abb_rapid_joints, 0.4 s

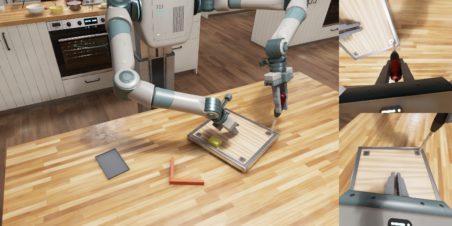R joints 64 17 -88 78 -82 50 -52, 603 103 48, -11 63 -76, 98 18 0, 8. L joints 99 43 -116 105 -112 63 -100, 687 266 180, 37 6 -93, -17 98 -1, 32. Torso joints 748. Camera 1320 -554 820, -74 34 -58, 42 91 0
T_ROB_R: MoveAbsJ [64.3,17.4,-88.1,77.6,-81.7,50.1,-52.3], vmax, fine, tool0;
T_ROB_R: g_MoveTo 8.2;
T_ROB_L: MoveAbsJ [98.8,42.6,-115.7,104.7,-112.0,63.5,-100.1], vmax, fine, tool0;
T_ROB_L: g_MoveTo 32.0;
Set_torso [748.0];

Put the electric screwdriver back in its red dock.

T_ROB_R: MoveAbsJ [64.3,17.2,-88.3,77.5,-82.0,50.0,-52.1], vmax, fine, tool0;
T_ROB_R: g_MoveTo 9.2;
T_ROB_L: MoveAbsJ [102.3,44.5,-113.7,106.4,-107.7,66.5,-98.5], vmax, fine, tool0;
T_ROB_L: g_MoveTo 22.8;
Set_torso [747.1];
